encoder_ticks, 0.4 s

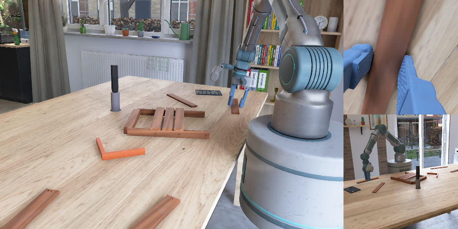R joints 63 47 95 14 37 2, 331 -517 15, 15 4 -99, 96 22 16, 37. Torso joints 117. Base. Camera 63 860 405, 37 -87 -32, -91 -40 3
2769,2580,3131,2209,2468,2066,37,117,0,0,2048

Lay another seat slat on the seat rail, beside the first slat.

2770,2584,3131,2216,2464,2054,0,117,0,0,2048
